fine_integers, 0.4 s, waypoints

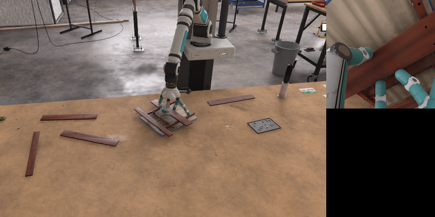R 568 -297 48, 3 -4 -100, 52 -85 5, 49, tips 0 -32 148, 113 -37 129, 19 26 148, -19 26 148, -113 -37 129. Base. Camera 1744 -494 864, -82 11 -56, 14 99 0
56815,-29678,4793,29798,8410,300,4858,0,-3203,14773,11267,-3685,12876,1866,2634,14763,-1897,2646,14785,-11254,-3689,12891,0,0,0

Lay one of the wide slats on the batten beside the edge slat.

56843,-29631,4688,29805,8415,294,3089,0,-2450,14444,10716,-3476,13379,1628,2120,14516,-1626,2067,14533,-10654,-3479,13393,-4,29,-1
